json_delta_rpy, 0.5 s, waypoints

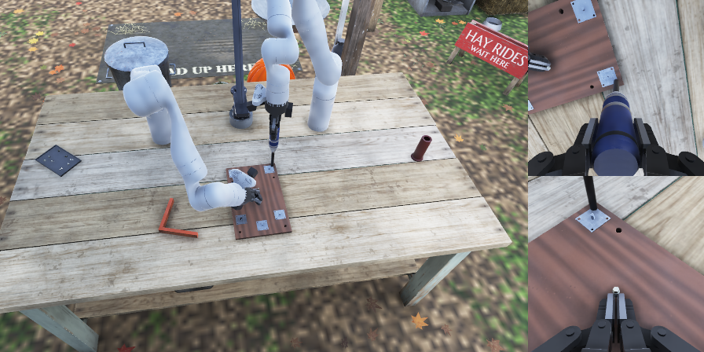R 414 2 794, -50 50 -70, 71 71 0, 2. L 278 89 961, 0 1 -100, -96 29 0, 34. Camera 1171 -114 1844, -61 12 -78, 15 99 3

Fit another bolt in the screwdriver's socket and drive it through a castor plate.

{"right": {"position": {"x": 0.4, "y": -1.3, "z": -3.9}, "rotation": {"roll": -0.3, "pitch": -0.1, "yaw": -0.1}, "grip": 0.00}, "left": {"position": {"x": 10.5, "y": -0.6, "z": 47.0}, "rotation": {"roll": -2.1, "pitch": -3.6, "yaw": -11.3}, "grip": 0.01}}
